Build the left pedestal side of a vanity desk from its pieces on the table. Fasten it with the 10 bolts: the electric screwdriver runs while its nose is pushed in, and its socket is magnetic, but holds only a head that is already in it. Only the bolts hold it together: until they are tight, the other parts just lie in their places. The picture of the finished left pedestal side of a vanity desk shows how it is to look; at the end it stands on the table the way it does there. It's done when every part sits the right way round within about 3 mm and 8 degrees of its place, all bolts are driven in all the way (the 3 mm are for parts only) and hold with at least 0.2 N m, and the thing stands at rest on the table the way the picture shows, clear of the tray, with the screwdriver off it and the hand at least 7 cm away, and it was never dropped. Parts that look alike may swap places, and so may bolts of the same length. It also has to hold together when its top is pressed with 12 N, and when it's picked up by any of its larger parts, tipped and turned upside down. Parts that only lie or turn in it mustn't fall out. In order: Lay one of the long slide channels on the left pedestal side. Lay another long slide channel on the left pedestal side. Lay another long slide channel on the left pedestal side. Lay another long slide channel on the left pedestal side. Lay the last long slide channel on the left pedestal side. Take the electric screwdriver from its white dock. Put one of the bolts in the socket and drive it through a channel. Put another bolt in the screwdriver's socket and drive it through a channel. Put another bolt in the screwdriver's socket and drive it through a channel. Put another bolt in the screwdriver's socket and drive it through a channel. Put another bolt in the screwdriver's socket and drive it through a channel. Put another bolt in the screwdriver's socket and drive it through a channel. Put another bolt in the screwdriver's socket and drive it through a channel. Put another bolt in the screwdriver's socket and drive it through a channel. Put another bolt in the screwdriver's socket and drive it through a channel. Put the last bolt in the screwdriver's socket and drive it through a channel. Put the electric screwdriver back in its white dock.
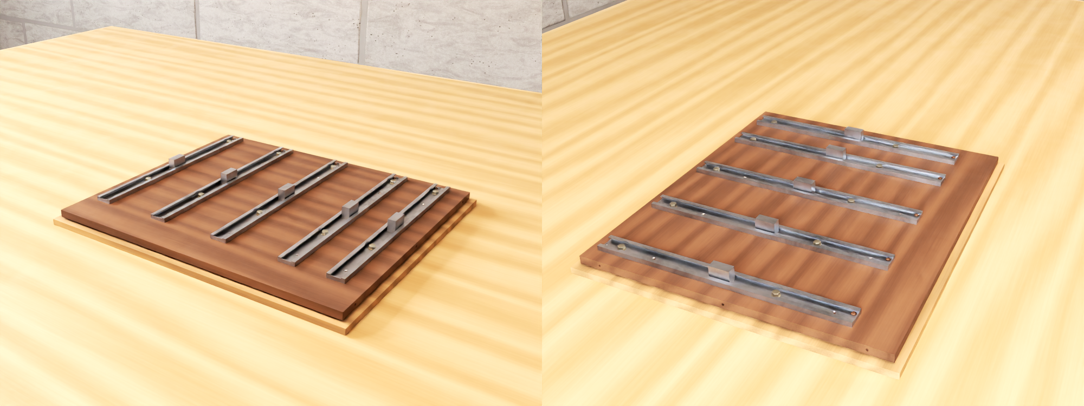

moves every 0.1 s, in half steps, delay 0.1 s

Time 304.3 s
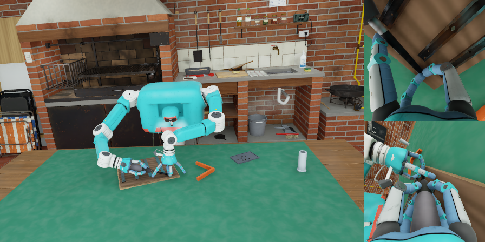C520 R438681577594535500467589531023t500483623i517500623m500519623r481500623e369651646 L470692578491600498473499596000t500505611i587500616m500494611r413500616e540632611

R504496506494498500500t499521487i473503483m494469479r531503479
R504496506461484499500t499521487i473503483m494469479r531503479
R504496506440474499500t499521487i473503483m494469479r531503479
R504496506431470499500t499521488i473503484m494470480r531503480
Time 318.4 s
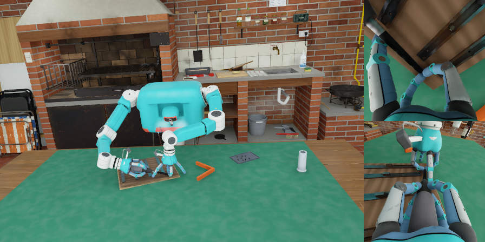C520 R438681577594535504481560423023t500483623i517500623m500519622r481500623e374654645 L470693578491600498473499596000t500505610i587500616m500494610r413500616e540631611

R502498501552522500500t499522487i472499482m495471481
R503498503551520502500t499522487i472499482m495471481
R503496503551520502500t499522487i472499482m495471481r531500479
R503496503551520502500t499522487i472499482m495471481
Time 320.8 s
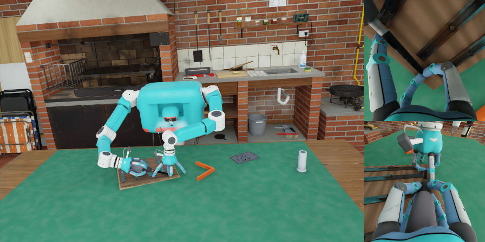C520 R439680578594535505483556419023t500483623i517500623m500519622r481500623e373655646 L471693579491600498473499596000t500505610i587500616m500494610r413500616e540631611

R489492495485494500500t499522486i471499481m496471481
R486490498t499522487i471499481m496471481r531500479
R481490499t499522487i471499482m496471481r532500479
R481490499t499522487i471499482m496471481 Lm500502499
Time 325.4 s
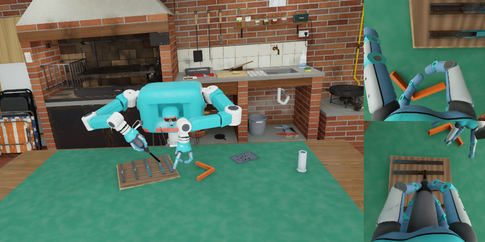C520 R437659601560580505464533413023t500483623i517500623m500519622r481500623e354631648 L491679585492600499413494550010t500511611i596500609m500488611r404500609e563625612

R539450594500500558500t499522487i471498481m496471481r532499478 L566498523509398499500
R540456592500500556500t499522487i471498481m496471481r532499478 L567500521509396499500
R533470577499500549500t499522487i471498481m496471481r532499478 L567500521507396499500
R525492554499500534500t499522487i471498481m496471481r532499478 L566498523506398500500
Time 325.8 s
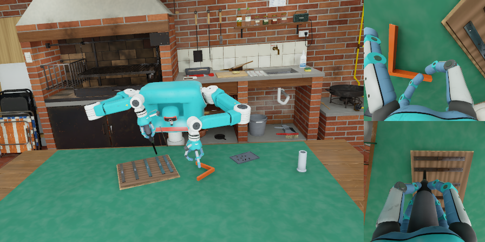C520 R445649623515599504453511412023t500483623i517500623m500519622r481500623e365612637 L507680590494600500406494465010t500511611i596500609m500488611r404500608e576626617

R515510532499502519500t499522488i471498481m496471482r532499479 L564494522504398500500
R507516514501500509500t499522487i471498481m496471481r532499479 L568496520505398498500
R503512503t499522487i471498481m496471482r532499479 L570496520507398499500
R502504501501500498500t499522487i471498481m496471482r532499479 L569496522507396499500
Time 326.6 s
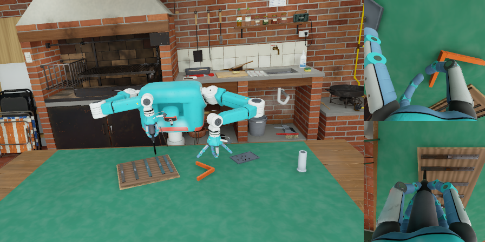C520 R447652628503600503452504413023t500483623i517500623m500519622r482500623e374609633 L537680599496600499531500405010t500511611i596500609m500488611r404500608e600623634

Rt499522487i471498481m496471482r532499479 L565498527505398498500
Rt499522487i471498481m496471482r531499479 L564498522503398499500
Rt499522487i471498481m496471482r531499479 L567498521501398498500
Rt499523486i470498480m496471481r531499479 L566500523501398498500
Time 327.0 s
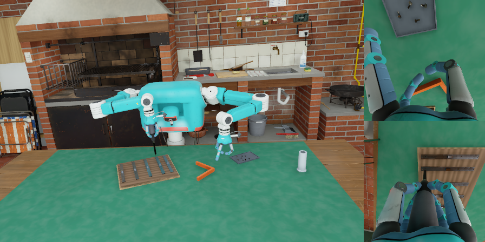C520 R447652628503600504452504413023t500483623i517500623m500519622r482500623e374609633 L549680603498600499584502446010t500511611i596500609m500488611r404500608e609619645

Rt499523486i470498480m496471481r531498479 L564504524503406499500
Rt499522486i470497480m496471481r531498479 L559512520503422499500
Ri471497480m496471481r531498479 L550524514501442498500
Ri470497480m496471481r531498479 L541538511501466498500e509490521
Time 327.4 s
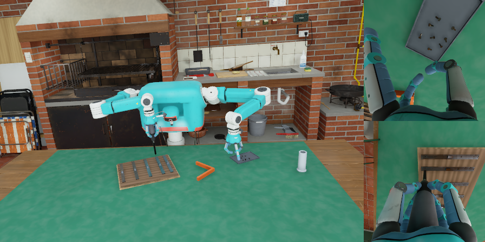C520 R447652629503600504452504413023t500483623i517500623m500519622r482500623e374609633 L565683608500600500599500517010t500511611i596500609m500488611r404500608e616613656

Rt499522487i470497480m496471481r531498479 L528540510500486500500
Rt499522487i470497480m496471481r531498479 L518530508
Rt499522487i470497480m496471481r531498479 L512518507
Rt499522487i470497480m497471481r531498479
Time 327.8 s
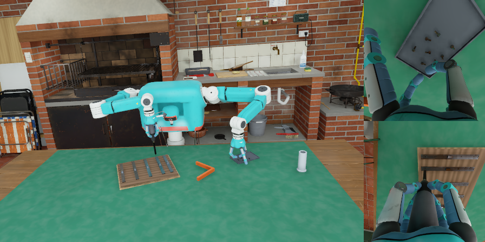C520 R447652629503600504452504413023t500483623i517500623m500519622r482500623e374608633 L570691610500600500596500527010t500511611i596500609m500488611r404500608e617612659

Rt499522487i470497480m497471481r531498479
Rt499522487i470497480m497471481r531498479
Rt499522487i470497480m497471481r531498479
Rt499522487i470497480m497471481r531498479
Rt499522487i470497480m497471481r531498479
Rt499522487i470497480m497471481r531498479
Rt499522487i470497480m497471481r531498479
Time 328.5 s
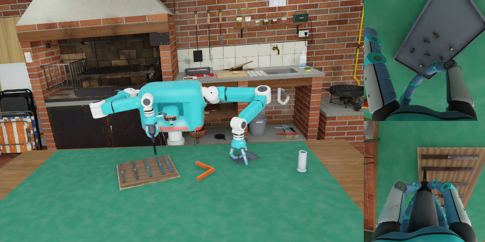C520 R447652629503600504452504413023t500483623i517500623m500519622r482500623e374608633 L571691610500600500596500527010t500511611i596500609m500488611r404500608e617612660

Rt499522487i470497480m497471481r531498479
Rt499522487i470497480m497471481r531498479
Rt499522487i470497480m497471481r531498479
Rt499522487i470497480m497471481r531498479
Rt499522487i470497480m497471481r531498479
Rt499522487i470497480m497471481r531498479
Rt499522487i470497480m497471481r531498479
Rt499522487i470497480m497471481r531498479
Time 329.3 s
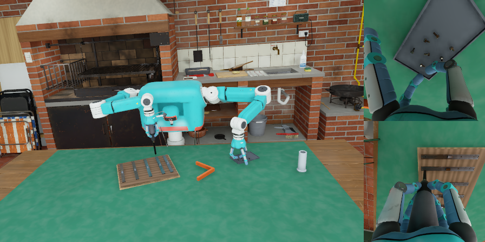C520 R447652629503600504452504413023t500483623i517500623m500519622r482500623e374608633 L571691610500600500596500527010t500511611i596500609m500488611r404500608e617612660

Rt499522487i470497480m497471481r531498479
Rt499522487i470497480m497471481r531498479
Rt499522487i470497480m497471481r531498479
Rt499522487i470497480m497471482r531498480
Rt499522487i470497480m497471482r531498480
Rt499522487i470497480m497471482r531498480
Rt499522487i470497480m497471482r531498480
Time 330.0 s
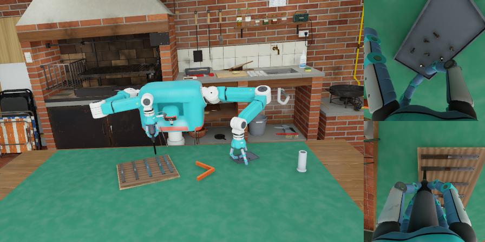C520 R447652629503600504452504413023t500483623i517500623m500519622r481500623e374608633 L571691610500600500596500527010t500511611i596500609m500488611r404500608e617612660

Rt499522487i470497480m497471482r531498480
Rt499522487i470497480m497471482r531498480
Rt499522487i470497480m497471482r531498480
Rt499522487i470497480m497471482r531498480
Rt499522487i470497480m497471482r531498480
Rt499522487i470497480m497471481r531498480
R501498503499500502500t499522487i470497480m497471481r531498480
R508506506498500504500t499522487i470497480m497471482r531498480
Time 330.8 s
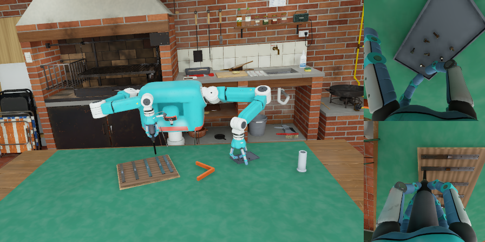C520 R447652629503600503452504413023t500483623i517500623m500519622r481500623e374608633 L571691610500600500596500527010t500511611i596500609m500488611r404500608e617612660

R515514506498500506500t499522487i470497480m497471482r531498480
R511514505i470497480m497471482r531498480
R505508504499500502500i470497480m497471481r531498480
R501502503i470497480m497471481r531497480
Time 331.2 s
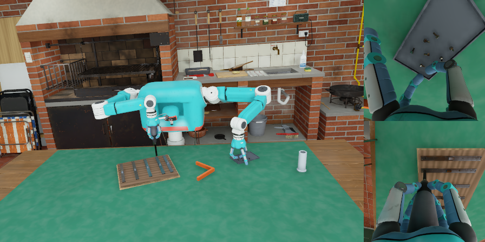C520 R449656629500600503451502413023t500483623i517500623m500519622r481500623e377609631 L571691610500600500596500527010t500511611i596500609m500488611r404500608e617612660

Ri470497480m497471482r531497480
Ri470497480m497471482r531497480
Ri470497480m497471482r531497480
Ri470496480m497471482r531497480
Ri470496480m497471482r531497480
R499498502i470496480m497471482r531497480
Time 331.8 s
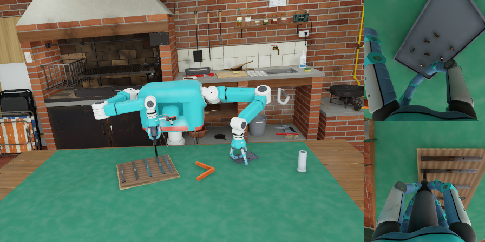C520 R449656629499600502452502413023t500483623i517500623m500519622r481500623e378610631 L571691610500600500596500527010t500511611i596500609m500488611r404500608e617612660

R498502499i470496480m497471482r531497480
R498506499i470496480m497471482r531497480
R500510500i470496480m498471482r531497480
R501514503i470496480m498471482r531497480
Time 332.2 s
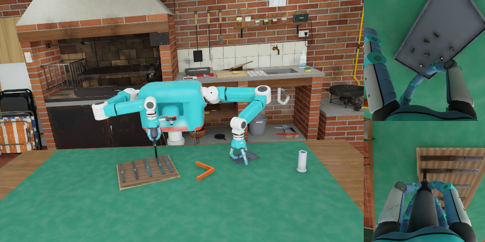C520 R449658629499600502452502413023t500483623i517500623m500519622r481500623e377611631 L571691610500600500596500527010t500511611i596500609m500488611r404500608e617612660

R501512503i470496480m498472482r531497480
Ri470496480m498472482r531497480
R500506504i470496480m498472482r531497480
Ri470496480m498472482r530497480
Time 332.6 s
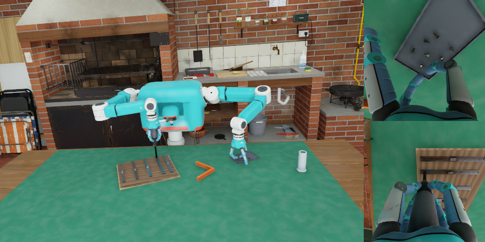C520 R449660629500600502452502413023t500483623i517500623m500519622r482500623e377612631 L571691610500600500596500527010t500511611i596500609m500488611r404500608e617612660

R498504504i470496480m498472482r530497481
Ri470496480m498472482r530497481
R499506502i470496480m498472482r530497481
Ri470496480m498472482r530497481
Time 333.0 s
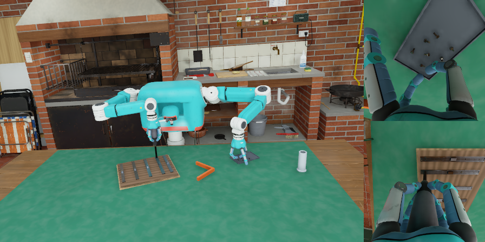C520 R449660629500600502452502413023t500483623i517500623m500518622r482500623e377612631 L571691610500600500596500527010t500511611i596500609m500488611r404500608e617612660

Ri470496479m498472482r530497481
Ri470496479m498472482r530497481
Ri470496479m498472482r530497481
Ri470496480m498472482r530497481
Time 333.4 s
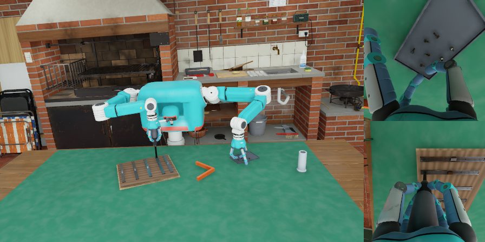C520 R450660629500600502452502413023t500483623i517500623m500518622r482500623e378612631 L571691610500600500596500527010t500511611i596500609m500488611r404500608e617612660

Ri470496480m498472482r530497481e502516501
R499506502i470496480m498472482r530497481
Ri470496480m498472482r530497481
Ri470496480m498472483r530497482
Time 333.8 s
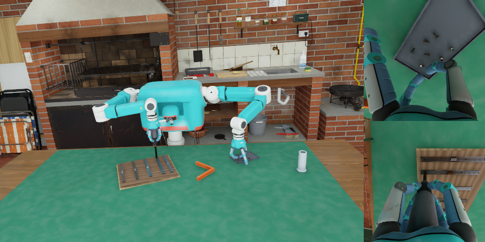C520 R450660629500600502452502412023t500483623i517500623m500518622r482500623e378614631 L571691610500600500596500527010t500511611i596500609m500488611r404500608e617612660

Ri470496480m498472483r530497482
Ri470496480m498472483r530497482
R499506502i470496480m498472483r530497481
Ri470496480m498472483r530497481
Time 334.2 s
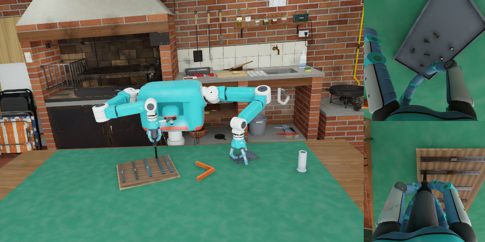C520 R450660629500600502452502412023t500483623i517500623m500518622r481500623e378614631 L571691610500600500596500527010t500511611i596500609m500488611r404500608e617612660

Ri470496480m498472483r530497481 L499498502
Ri470496480m498472483r530497481 L501502503
Ri470496480m498472483r530497481 L500506504
Ri470496480m498472483r530497481 L500506504
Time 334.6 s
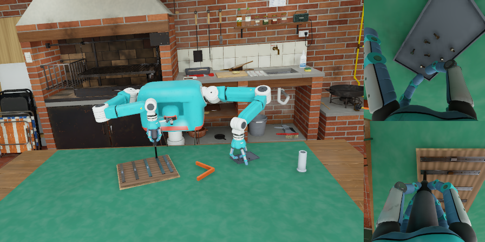C520 R450660629500600502452502412023t500483623i517500623m500518622r482500623e378614631 L571692611500600500596500527010t500511611i596500609m500488611r404500608e617612660

R499506502i470496480m498472483r530497481 L500506504
Ri470496480m498472483r530497481 L501506503
Ri470496480m498472483r530497481 L502506501
Ri470496480m498472483r530497481 L500506500
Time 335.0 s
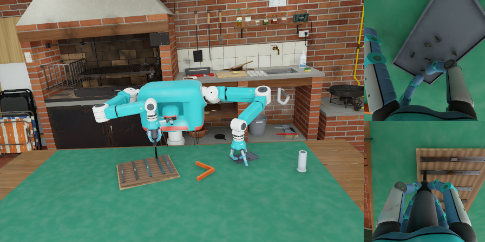C520 R450661629500600502452502412023t500483623i517500623m500518622r482500623e378614631 L571694611500600500596500527010t500511611i596500609m500488611r404500608e617613660

R499506502i470496480m498472483r530497481 L499506502
Ri470496480m498472483r530496482 L499506502
Ri470496480m498472483r530496482 L502504501
Ri470496480m498472483r530496482 L500498500
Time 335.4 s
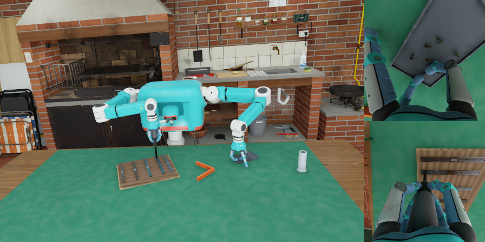C520 R450661629500600502452502412023t500483623i517500623m500518622r481500623e378614631 L571695611500600499596500527009t500511611i596500609m500489610r404500608e617614660

Ri470496480m498472483r530496481 L502496501m500499502
Ri470496480m498472483r530496481
Ri470496480m498472483r530496482
Ri470496480m498472483r530496482
Ri470496480m498473483r530496481 Lm500499501
Ri470495480m498473483r530496481
Ri470495480m498473483r530496481
Ri470495480m498472483r530496482 Lt500495500m500505500
Ri470495479m499472483r530496481
Ri470495479m499473483r530496481 Lt500495500m500505500
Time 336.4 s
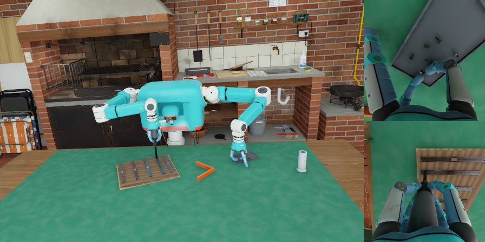C520 R450661629500600502452502413023t500483623i517500623m500519622r481500623e378614631 L571695611500600500596500527008t500511611i596500609m500489611r404500608e617614660

Ri470495479m499473483r530496481 Lt500495500m500505500
Ri470495479m499473483r530496481 L500498500t500499499m500503498r501500501
Ri470495480m499473484r530496482 Lt500498498i496500503m500504497r504500503
Ri470495480m499473484r530496482 Li495500504r505500504
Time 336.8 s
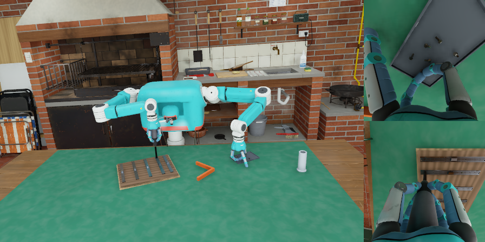C520 R450661629500600502452502413023t500483623i517500623m500519622r481500623e378614631 L571695611500600500596500527000t500505611i596500609m500494612r404500609e617614660

Ri470495479m499473483r530496481 Lt500497499i495500504r505500504
Ri470495479m499473483r530496481 Li496500503m500503498r505500504
Ri470495479m499473483r530496481 Li496500503r505500503e501508503
Ri470495480m499473484r530496482 Li496500503m500504498r504500503
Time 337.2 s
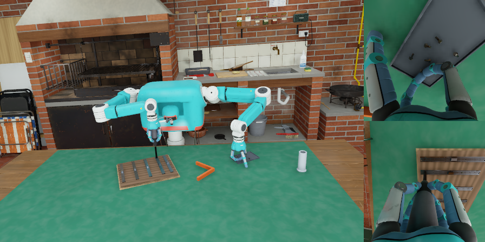C520 R450661629500600502452502413023t500483623i517500623m500519622r481500623e378614631 L571695611500600500596500527000t500505611i591500613m500494611r409500613e617614660

Ri470495480m499473484r530496482
Ri470495480m499473484r530496482
Ri470495480m499473484r530496482 Lt500498498i498500501
Ri470495480m499473484r530496482
Ri470495480m499473484r530496482 Li499500501
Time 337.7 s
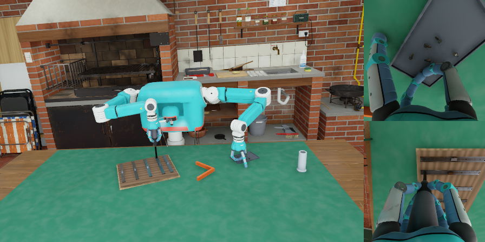C520 R450661629500600502452502413023t500483623i517500623m500519622r481500623e378614631 L571695611500600500596500527000t500505611i587500615m500494611r412500615e617615660

Ri470495480m499473484r530496482
Ri470495480m499473484r530496482
Ri470495480m499473484r530496482
Ri470495480m499473484r530496482
Ri470495480m499473484r530496482 L499498502
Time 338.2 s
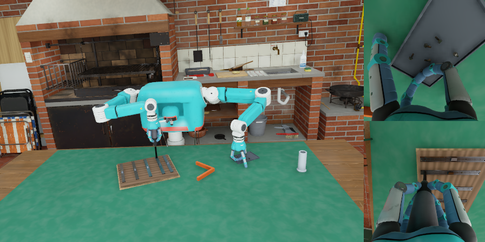C520 R450661629500600502452502413023t500483623i517500623m500519622r481500623e378614631 L571695611500600500596500527000t500505611i587500616m500494611r412500615e617615660

R499500502i470495480m499473484r530496482 L497488501
R497492501i470495480m499473484r530496482 L496476500
R497476501i470495479m499473484r530496481 L489456495r501500501
R497462501i470495480m499473484r530496481 L481440494500502500500
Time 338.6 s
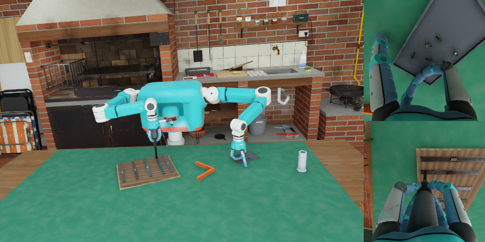C520 R450660629500600502452502413023t500483623i517500623m500519622r481500623e378614631 L571694611500600500596500527000t500505611i587500616m500494612r413500615e617614660

R492454488499500491500i470495479m499473483r530496480 L469438491500514500500
R482460471500500480500i470495479m499473483r530496480 L460444488500530500500r499500499
R466482447501500466500i470495479m499473483r530496480 L449460483500554500500
R456502430502500453500i470495479m499473483r530496480 L440476482499576502500
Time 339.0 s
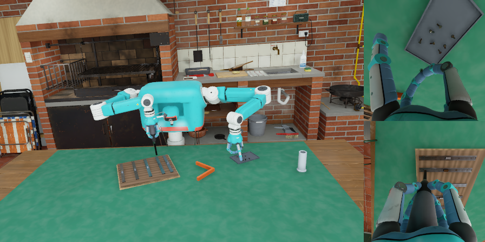C520 R448652626506600502452505413023t500483623i517500623m500519622r481500623e373611633 L564681609500600500599500516000t500505611i587500616m500494612r413500616e616612657

R447516419502500444500i470495479m499473483r530496480 L437490480499592502500r501500500
R444524416501500440500t500523486i470495479m499473483r530496480 L438496478497598501500
R446526412499500439500i470495479m499473483r530496480 L439500481497598503500
R444528410499500439500i470495479m499473483r530496480 L438500483497600503500e464522452
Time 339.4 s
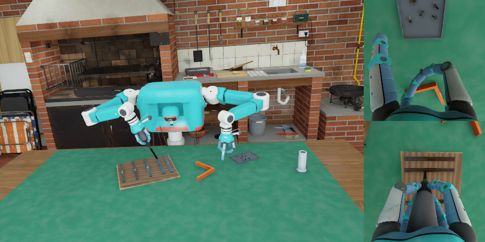C520 R438656609545589504458525413023t500483623i517500623m500519622r481500623e355625646 L551679604498600499589501453000t500505611i587500616m500494612r414500616e610619647

R443530409499500439500i470495480m499473484r530496481 L435500484497602501500
R444532412499502441500i470495480m499473484r530496481 L435498484496600500500
R457538421500502448500i470495479m499473483r530496480 L436498482495600502500
R475540435500500454500i470495479m499473483r530496480 L438496478495602502500
